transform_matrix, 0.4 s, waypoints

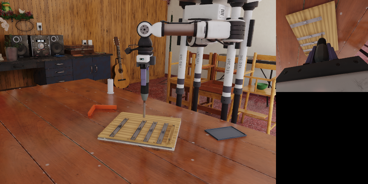R 704 -29 213, 0 1 -100, -92 -39 0, 34. Base. Camera 1498 557 439, -76 -60 -27, -62 78 2
matrix: 0.390 -0.921 -0.004 0.704 -0.921 -0.390 0.014 -0.029 -0.014 -0.002 -1.000 0.213; gripper: 0.034
base: 0.000 0.000 0.000

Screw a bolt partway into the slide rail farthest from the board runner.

matrix: 0.390 -0.921 -0.004 0.716 -0.921 -0.390 0.013 -0.057 -0.014 -0.002 -1.000 0.213; gripper: 0.000
